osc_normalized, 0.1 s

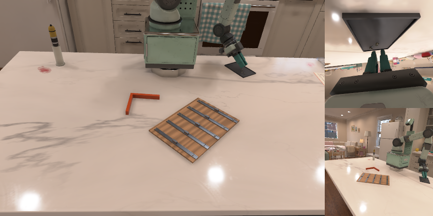R 10 403 41, 56 53 -64, -68 73 0, 13. Camera 1155 -93 649, -78 5 -62, 3 100 4

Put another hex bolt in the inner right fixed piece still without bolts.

[0.003, 0.000, -0.025, 0.002, 0.000, -0.016, 0.73]
